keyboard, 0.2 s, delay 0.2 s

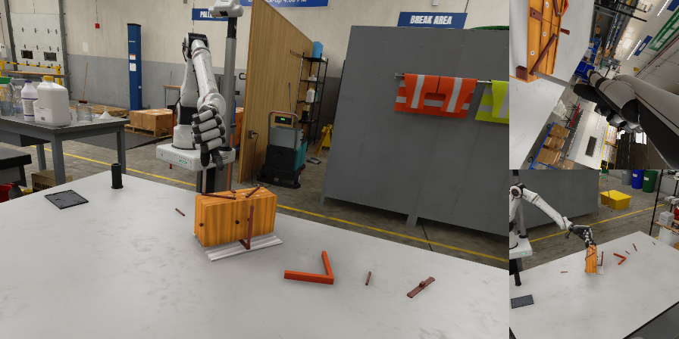R -178 202 780, -56 33 -76, 79 -5 -61, 0, tips 91 137 113, 31 54 102, 8 51 78, -17 53 69, -42 61 68. Base. Camera 503, 3 30 95, 100 -10 0

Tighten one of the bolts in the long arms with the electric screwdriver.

-
